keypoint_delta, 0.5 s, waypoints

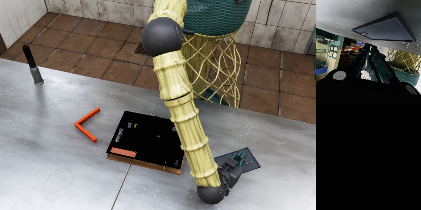R 299 937 616, 60 34 73, -77 0 63, 6. Base. Camera 1762, 0 73 69, 100 0 0

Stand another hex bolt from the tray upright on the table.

R477449522493565453504565452 B500500500
